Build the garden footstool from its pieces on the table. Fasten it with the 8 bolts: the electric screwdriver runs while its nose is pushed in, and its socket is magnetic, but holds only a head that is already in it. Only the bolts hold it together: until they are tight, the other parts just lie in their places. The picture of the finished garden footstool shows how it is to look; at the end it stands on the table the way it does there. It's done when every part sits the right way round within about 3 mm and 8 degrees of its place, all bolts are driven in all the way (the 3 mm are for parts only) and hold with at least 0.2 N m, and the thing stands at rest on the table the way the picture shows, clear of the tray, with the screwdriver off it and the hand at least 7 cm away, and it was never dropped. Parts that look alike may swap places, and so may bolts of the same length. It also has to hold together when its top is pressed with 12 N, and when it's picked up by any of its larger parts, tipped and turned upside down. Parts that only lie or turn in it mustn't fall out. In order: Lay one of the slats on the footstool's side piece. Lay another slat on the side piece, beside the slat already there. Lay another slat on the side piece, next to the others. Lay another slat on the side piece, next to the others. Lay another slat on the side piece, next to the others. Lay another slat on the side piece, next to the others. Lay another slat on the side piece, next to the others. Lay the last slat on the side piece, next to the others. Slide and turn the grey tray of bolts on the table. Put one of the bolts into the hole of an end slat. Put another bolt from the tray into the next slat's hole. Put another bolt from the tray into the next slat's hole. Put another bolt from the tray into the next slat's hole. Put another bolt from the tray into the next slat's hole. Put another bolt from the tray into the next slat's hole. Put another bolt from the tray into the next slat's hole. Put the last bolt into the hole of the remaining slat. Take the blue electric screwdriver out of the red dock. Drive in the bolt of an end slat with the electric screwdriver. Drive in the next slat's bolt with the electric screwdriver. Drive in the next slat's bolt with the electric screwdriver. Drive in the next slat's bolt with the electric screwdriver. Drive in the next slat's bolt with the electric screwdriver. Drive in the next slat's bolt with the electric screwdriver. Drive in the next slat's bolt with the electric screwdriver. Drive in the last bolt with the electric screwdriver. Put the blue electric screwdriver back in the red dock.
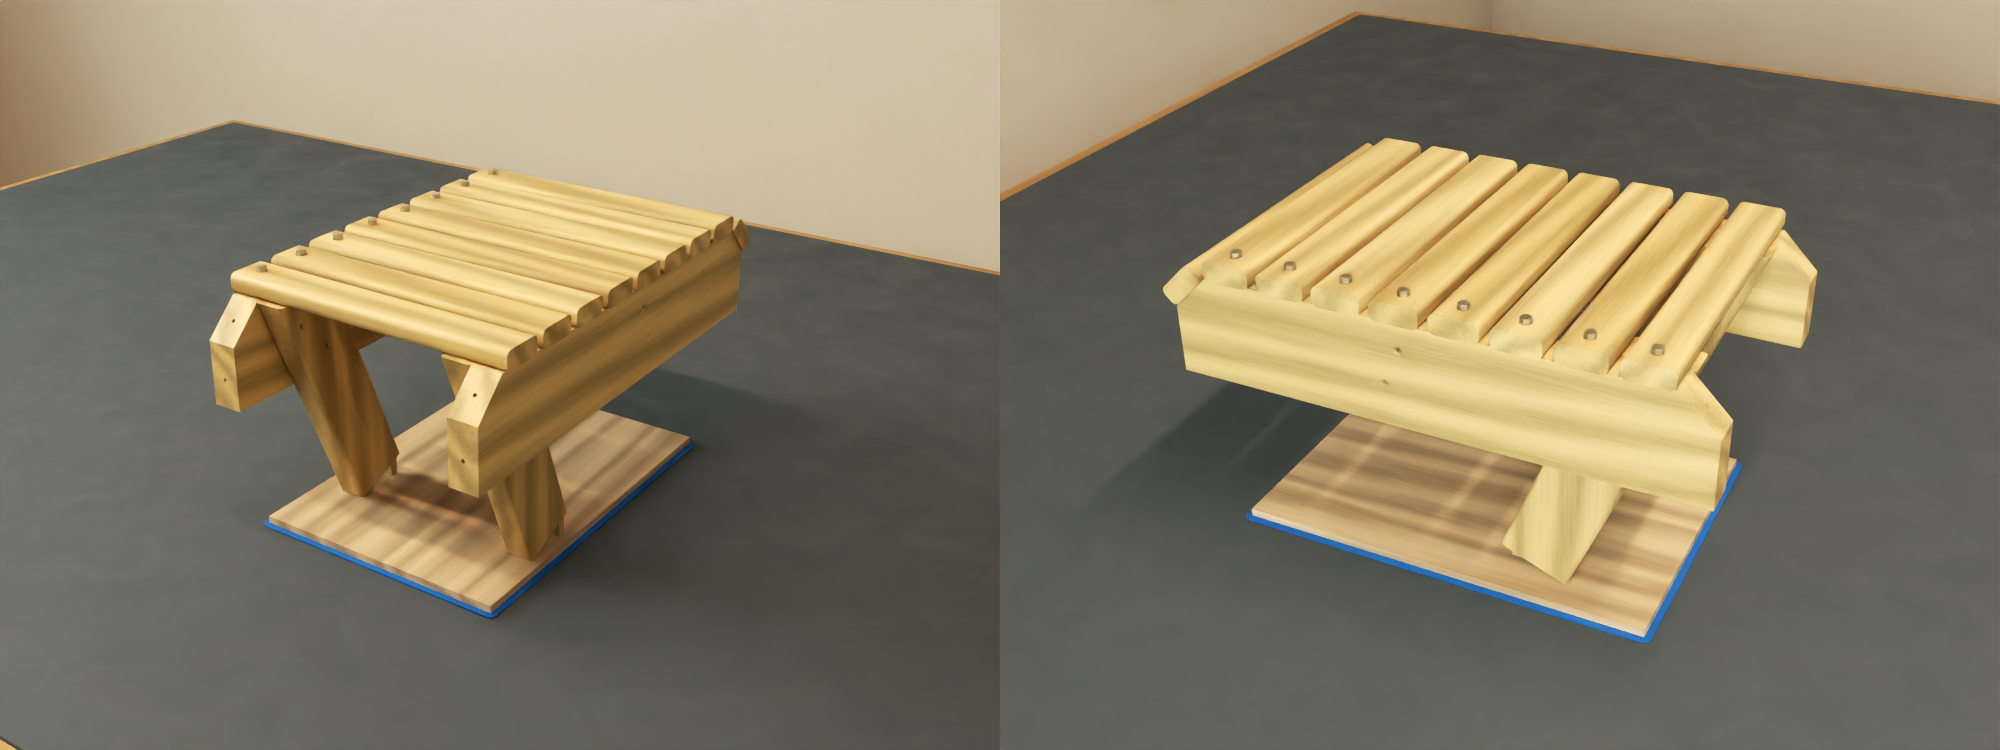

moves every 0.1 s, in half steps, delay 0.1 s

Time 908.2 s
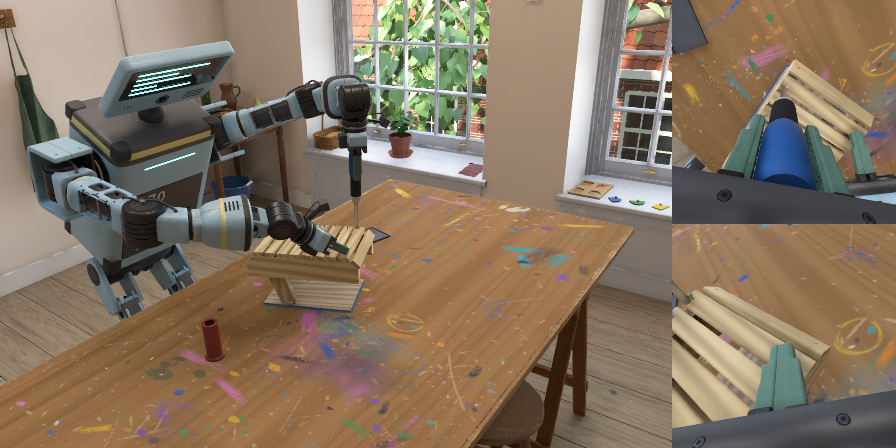C523 R499668598569560540551500414000e386627563 L508632637499600503512503401036e480592706

hold
hold
hold
hold
L496508501
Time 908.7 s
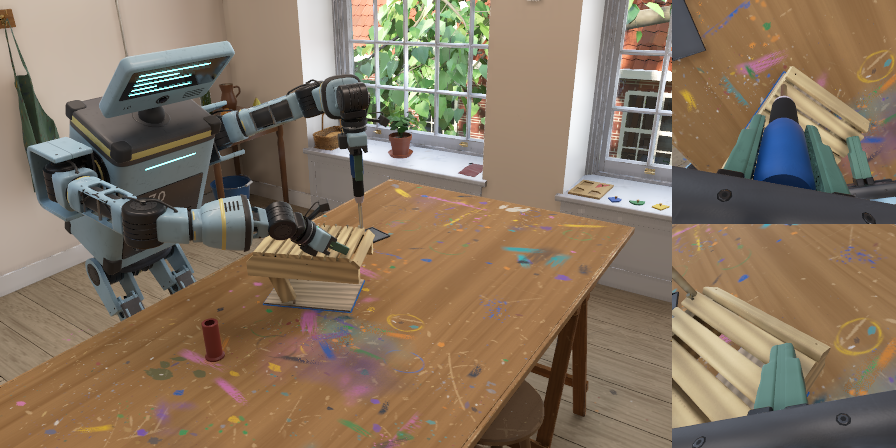C523 R499668598569560540550500414000e386627563 L509632636503600499512499401036e480592707

hold
hold
L499512506
hold
L501512506
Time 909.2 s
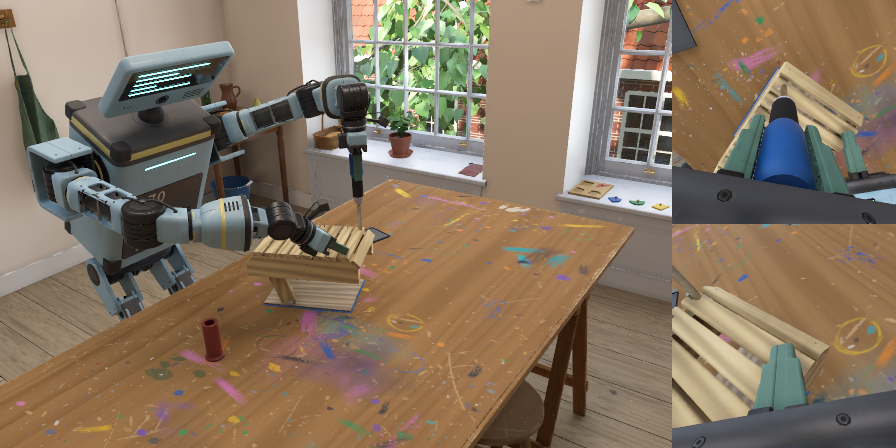C523 R499668598569560540550500414000e386627563 L508632636501600497511497401036e480593708

L503512507
hold
L505512505
L508514500
hold
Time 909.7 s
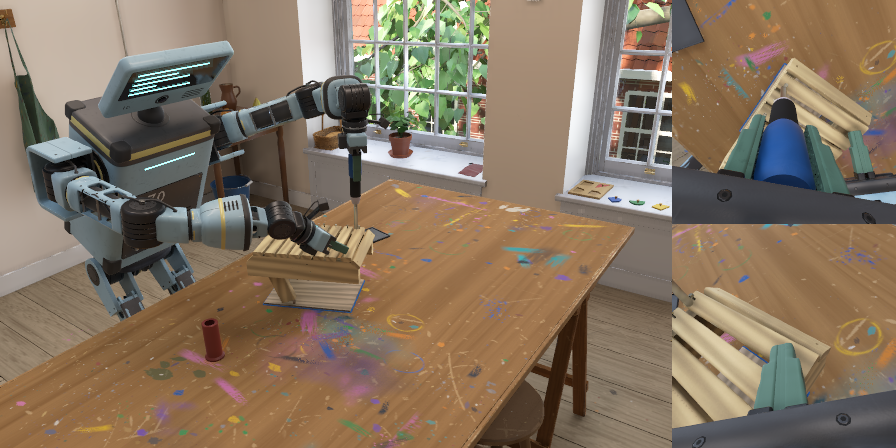C523 R499668599569560540551500414000e386627563 L508632638499600502512502401036e480593706

hold
L499514494
L496512497
hold
Le513556486
